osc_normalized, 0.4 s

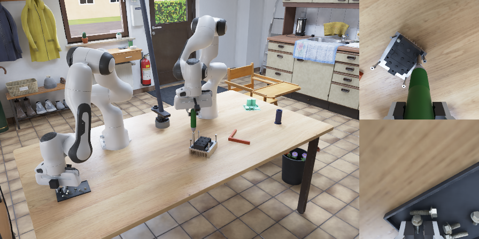R 336 -751 17, 0 -1 -100, 64 76 -1, 10. L 423 -46 247, 1 -1 -100, -42 -91 0, 30. Camera 1548 -870 845, -76 50 -41, 56 83 -3

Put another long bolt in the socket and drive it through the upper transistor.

[0.000, 0.000, 0.000, 0.000, 0.000, 0.000, 0.89, 0.000, 0.000, 0.000, 0.000, 0.000, 0.000, 1.00]
